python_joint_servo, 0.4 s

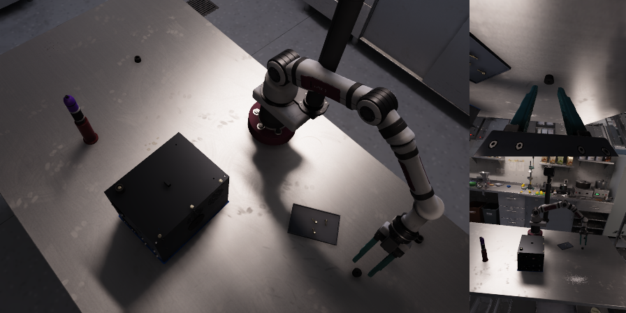R joints -87 62 68 -61 67 94, 167 515 52, 57 0 -82, -2 100 -1, 42. Camera 618 413 1078, -35 -33 -88, -73 68 4
arm.servo_j([-1.516, 1.077, 1.180, -1.059, 1.163, 1.637])
arm.gripper.move(0.042)

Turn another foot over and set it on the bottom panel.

arm.servo_j([-1.502, 1.152, 1.132, -1.066, 1.131, 1.661])
